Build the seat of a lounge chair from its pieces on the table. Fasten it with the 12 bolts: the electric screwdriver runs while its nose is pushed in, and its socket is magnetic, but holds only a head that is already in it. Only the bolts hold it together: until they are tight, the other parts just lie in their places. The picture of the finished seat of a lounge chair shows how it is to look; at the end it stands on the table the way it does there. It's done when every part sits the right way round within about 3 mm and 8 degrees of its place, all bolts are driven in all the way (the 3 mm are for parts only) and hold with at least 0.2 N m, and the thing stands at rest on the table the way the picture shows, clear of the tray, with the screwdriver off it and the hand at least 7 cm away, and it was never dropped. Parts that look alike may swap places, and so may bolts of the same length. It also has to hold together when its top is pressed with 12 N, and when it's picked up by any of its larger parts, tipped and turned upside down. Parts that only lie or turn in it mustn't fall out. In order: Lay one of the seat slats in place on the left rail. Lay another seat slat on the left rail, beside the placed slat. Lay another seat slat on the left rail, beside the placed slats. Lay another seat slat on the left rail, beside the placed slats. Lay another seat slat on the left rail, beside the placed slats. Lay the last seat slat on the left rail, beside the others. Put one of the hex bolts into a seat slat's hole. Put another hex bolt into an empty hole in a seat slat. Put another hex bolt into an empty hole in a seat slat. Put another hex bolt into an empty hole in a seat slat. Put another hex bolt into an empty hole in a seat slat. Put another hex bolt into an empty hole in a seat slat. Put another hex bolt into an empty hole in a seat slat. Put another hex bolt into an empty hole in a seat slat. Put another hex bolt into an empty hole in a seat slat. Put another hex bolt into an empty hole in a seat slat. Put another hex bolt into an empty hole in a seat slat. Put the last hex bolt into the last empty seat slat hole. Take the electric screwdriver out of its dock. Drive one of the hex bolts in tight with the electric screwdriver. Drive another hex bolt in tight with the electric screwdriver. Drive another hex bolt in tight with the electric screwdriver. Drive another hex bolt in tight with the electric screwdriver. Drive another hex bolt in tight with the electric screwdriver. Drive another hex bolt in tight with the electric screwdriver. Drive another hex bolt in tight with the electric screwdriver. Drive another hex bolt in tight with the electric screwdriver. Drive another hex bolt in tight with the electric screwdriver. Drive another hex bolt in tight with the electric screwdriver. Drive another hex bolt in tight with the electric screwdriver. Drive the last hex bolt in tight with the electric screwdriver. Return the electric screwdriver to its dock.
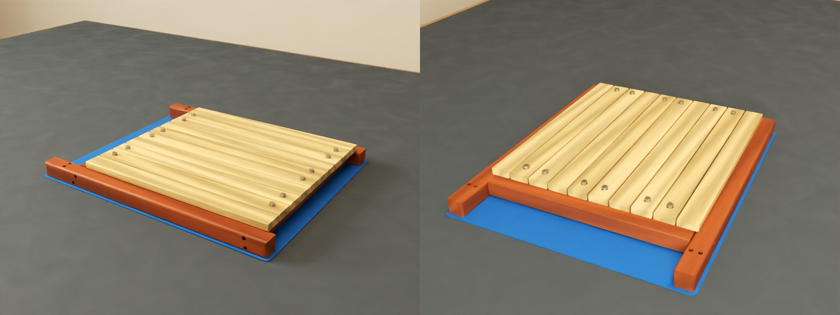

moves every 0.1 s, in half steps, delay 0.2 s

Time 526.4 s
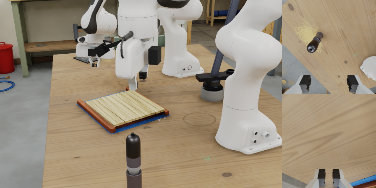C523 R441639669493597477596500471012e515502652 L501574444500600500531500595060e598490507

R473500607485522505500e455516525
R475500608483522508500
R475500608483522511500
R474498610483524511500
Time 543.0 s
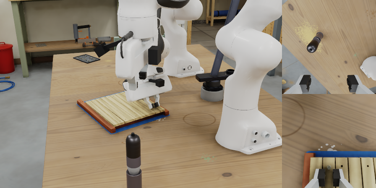C523 R515645556531583454416500445012e530509633 L501574444500600500531500595060e598490507

hold
hold
hold
hold
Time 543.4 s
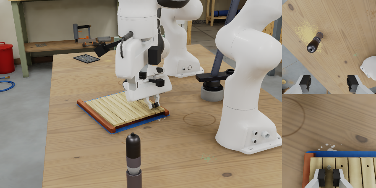C523 R515645556531583454416500445012e530509633 L501574444500600500531500595060e598490507

hold
hold
hold
hold
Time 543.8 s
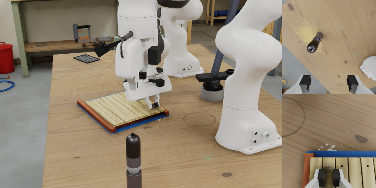C523 R515645556531583454416500445012e530509633 L501574444500600500531500595060e598490507

hold
hold
hold
hold
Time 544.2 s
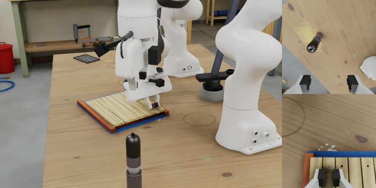C523 R515645556531583454416500445012e530509633 L501574444500600500531500595060e598490507

hold
hold
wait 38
R500492500
R499482502
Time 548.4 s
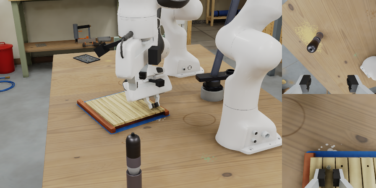C523 R515645556531583454416500445012e530509633 L501574444500600500531500595060e598490507

R495472511503508499500
R490466527506520494500
R475466553509536489500
R460474579513548484500
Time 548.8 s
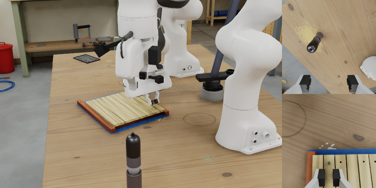C523 R514641558529584454414502449012e531507635 L501574444500600500531500595060e598490507

R452488595514554483500
R453496598515556481500
R452500600513556480500
R452500600510556480500
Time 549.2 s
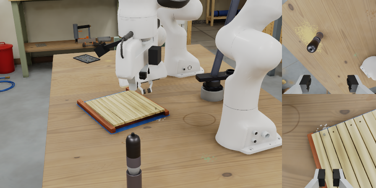C523 R506636574522585452403515482012e531500645 L501574444500600500531500595060e598490507

R449502600510558480500
R447502604509558479500
R447504604508556481500
R449504600505556482500
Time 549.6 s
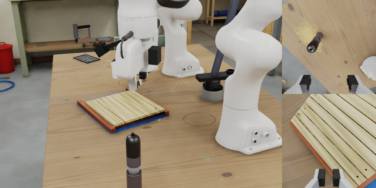C523 R495636595514586451407528524012e530496654 L501574444500600500531500595060e598490507

R450506599503558481500
R449506603503558481500
R449506603501556479500
R450504599499556480500
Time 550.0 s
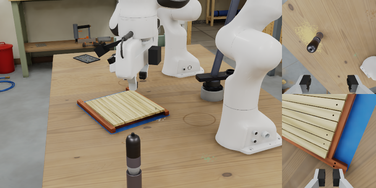C523 R485637616505586449430539560012e528494662 L501574444500600500531500595060e598490507

R450502599499558480500
R451500601497556479500
R451500601496556481500
R453502598494556480500
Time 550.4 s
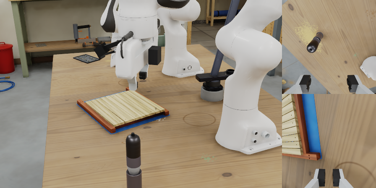C523 R474637637496585448467548581012e525493669 L501574444500600500531500595060e598490507

R453502598493556478500
R451500601491556480500
R449500600491556480500
R450502599490556479500
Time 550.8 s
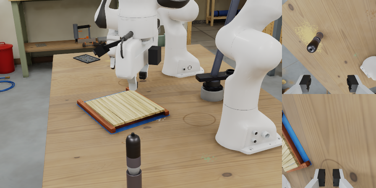C523 R464638658488584447509554584012e521493675 L501574444500600500531500595060e598490507

R452504600487556480500
R452502600484556480500e465514510
R451498601484554480500
R447496604483552479500
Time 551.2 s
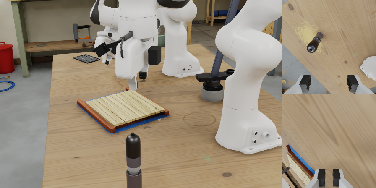C523 R454638678479582446550556566012e515495679 L501574444500600500531500595060e598490507

R447500604483554479500
R448502602481554478500
R451502601480552480500
R453502605477552480500
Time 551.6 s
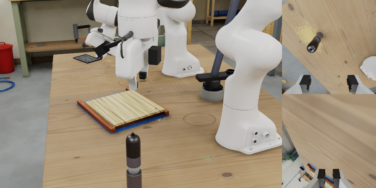C523 R443638700471579446579552534012e506499682 L501574444500600500531500595060e598490507

R454502604475552479500
R455500602475550479500e449542527
R452502600474548481500
R451504601473550480500
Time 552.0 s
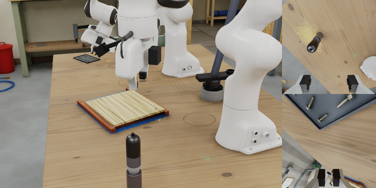C523 R433638721463575445592539493012e496506687 L501574444500600500531500595060e598490507

R450508599471550479500
R448512595470548480500
R454528585472544481500
R463540571472540484500
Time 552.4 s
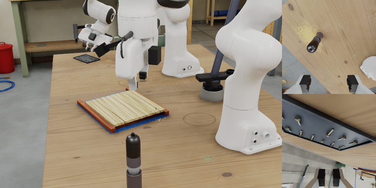C523 R422639742456571445587519454012e486516695 L501574444500600500531500595060e598490507

R477542542480528490500
R491532518491516496500
R496518499
hold
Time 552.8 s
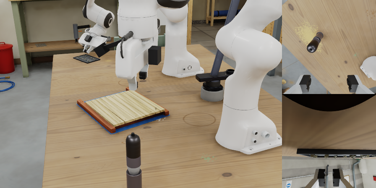C523 R416647755451567444574499433012e479529704 L501574444500600500531500595060e598490507

hold
hold
hold
hold
hold
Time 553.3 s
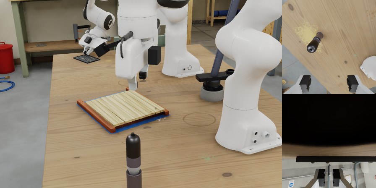C523 R416648755449566445573500432012e478530705 L501574444500600500531500595060e598490507

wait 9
R501502503
R498506506
R499510504
R501512503
R502510501
